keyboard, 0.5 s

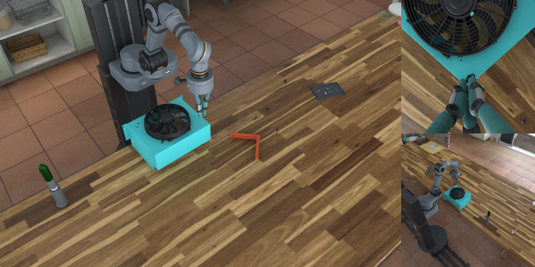R -36 1012 1079, 0 100 0, -57 0 82, 5. Base. Camera 1205, -3 72 69, 100 4 0

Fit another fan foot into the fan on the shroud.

> a14 r6 s6 e32 x5
